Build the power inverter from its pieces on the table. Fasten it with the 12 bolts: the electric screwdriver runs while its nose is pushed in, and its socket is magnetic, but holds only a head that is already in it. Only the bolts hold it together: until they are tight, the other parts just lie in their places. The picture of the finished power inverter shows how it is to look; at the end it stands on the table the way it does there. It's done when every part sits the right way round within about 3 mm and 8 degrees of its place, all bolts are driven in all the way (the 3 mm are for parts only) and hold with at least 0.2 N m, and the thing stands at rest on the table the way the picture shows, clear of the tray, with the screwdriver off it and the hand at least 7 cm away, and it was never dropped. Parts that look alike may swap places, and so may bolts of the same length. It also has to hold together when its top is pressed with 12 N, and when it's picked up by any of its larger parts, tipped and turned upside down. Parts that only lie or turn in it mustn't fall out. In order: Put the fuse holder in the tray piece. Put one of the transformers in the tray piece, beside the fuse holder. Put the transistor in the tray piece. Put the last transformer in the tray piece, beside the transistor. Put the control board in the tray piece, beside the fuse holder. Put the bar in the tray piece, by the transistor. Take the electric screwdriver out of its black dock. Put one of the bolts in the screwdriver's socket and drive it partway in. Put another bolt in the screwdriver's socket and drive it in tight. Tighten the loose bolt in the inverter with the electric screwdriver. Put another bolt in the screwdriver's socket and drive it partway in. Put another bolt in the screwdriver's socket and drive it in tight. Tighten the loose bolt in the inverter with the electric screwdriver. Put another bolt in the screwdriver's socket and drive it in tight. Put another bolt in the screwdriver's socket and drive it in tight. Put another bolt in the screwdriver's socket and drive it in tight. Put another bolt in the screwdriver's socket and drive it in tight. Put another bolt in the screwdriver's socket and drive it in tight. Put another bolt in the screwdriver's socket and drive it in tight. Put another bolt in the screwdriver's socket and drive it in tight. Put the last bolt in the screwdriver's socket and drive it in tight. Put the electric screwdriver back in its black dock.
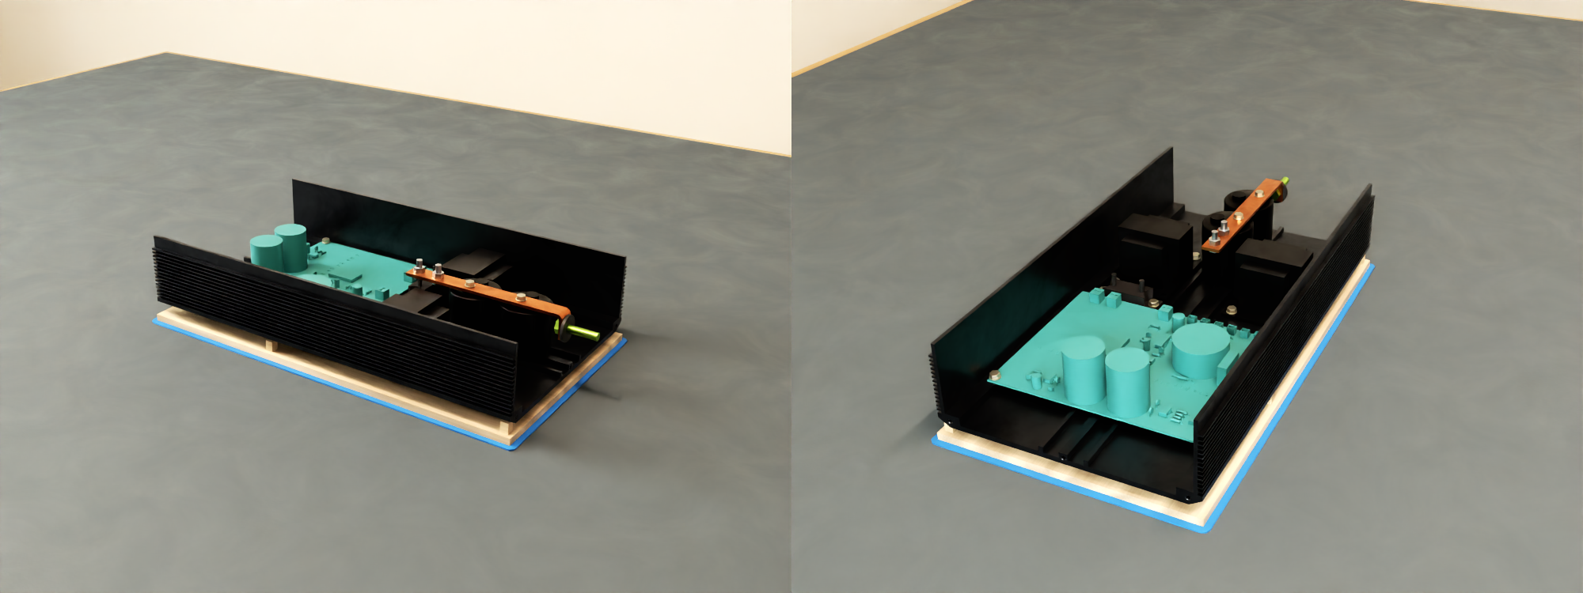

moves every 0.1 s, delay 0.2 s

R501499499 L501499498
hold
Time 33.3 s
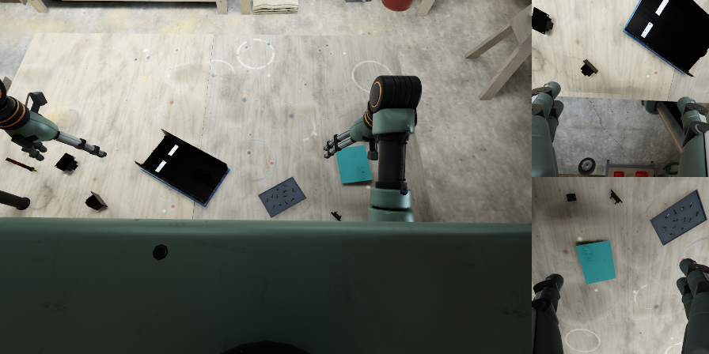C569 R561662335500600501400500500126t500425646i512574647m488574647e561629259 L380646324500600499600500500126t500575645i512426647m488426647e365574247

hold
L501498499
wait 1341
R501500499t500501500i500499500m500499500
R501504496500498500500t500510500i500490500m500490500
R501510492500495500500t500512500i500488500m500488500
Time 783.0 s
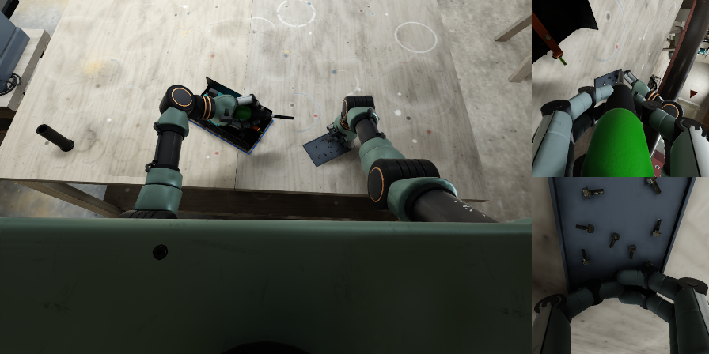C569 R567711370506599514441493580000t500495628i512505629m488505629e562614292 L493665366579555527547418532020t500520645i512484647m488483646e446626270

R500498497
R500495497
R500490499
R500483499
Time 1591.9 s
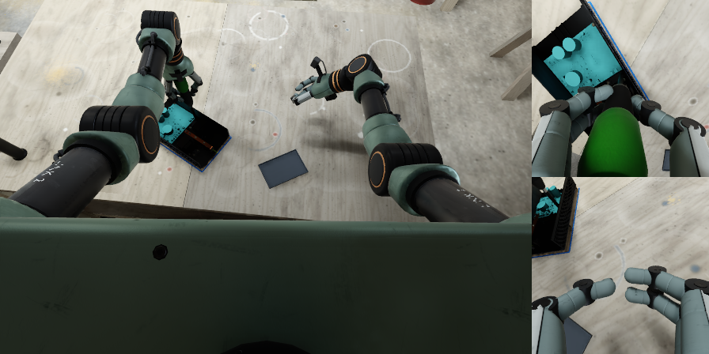C569 R525674391435571528555517582008t500486629i512512631m488512631e561610298 L437671388495600501594504535020t500519644i512484646m488480645e440598309

L500504496
L500498499500500500500
hold
hold
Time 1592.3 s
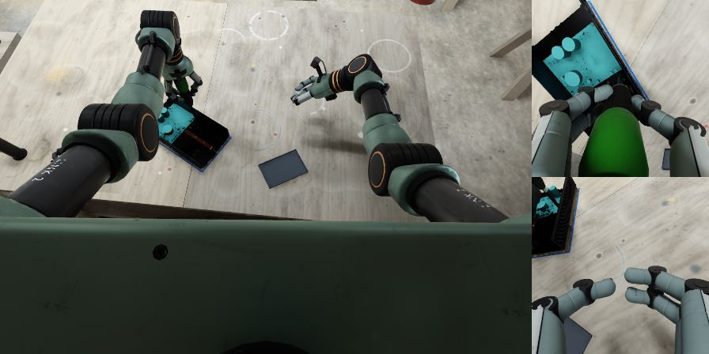C569 R525674391435571528555517582008t500486629i512512631m488512631e561610298 L437670388495600500593504536020t500519644i512484646m488480645e440598309

L500501497
hold
hold
hold
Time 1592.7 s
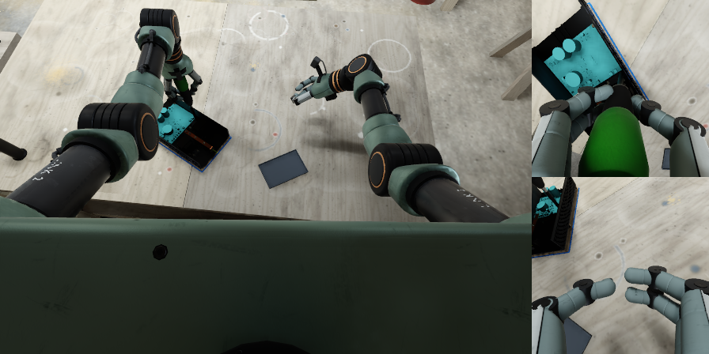C569 R525674391435571528555517582008t500486629i512512631m488512631e561610297 L437670388495600501594504535020t500519644i512484646m488480645e440598309

L500500498
L501499498
L501495498
L501490497
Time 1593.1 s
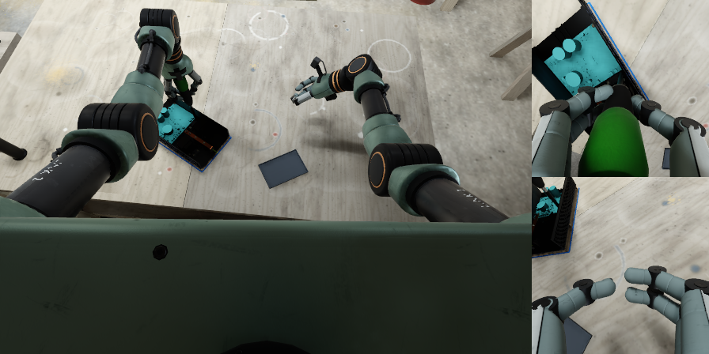C569 R525674391436571528555517582008t500486629i512512631m488512631e561610297 L437670388495600500594504535020t500519644i512484646m488480645e441598309

L500481498
L501473498
L501470497
L501469498
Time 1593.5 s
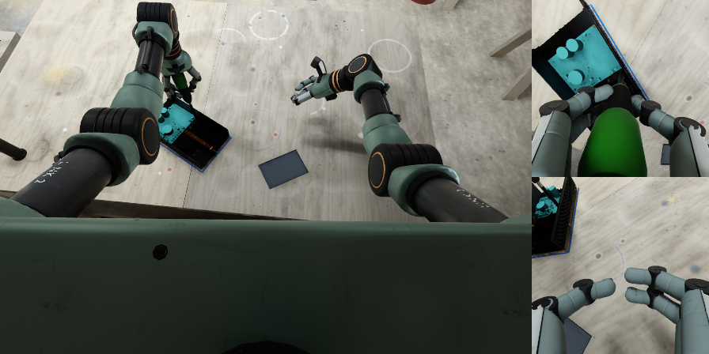C569 R525674391436571528555517582008t500486629i512512631m488512631e562610297 L437663388495600500594504535020t500519645i512484646m488480646e441600307

L501475499
L501484499
L501492499
hold
